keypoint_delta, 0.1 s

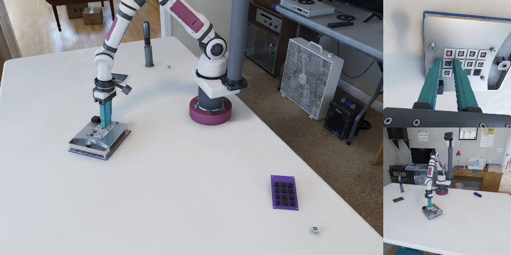R -314 672 960, -11 99 -7, -33 -10 -94, 21. Camera 721, 0 59 81, 100 0 0

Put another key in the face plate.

R501499501502501510496499491
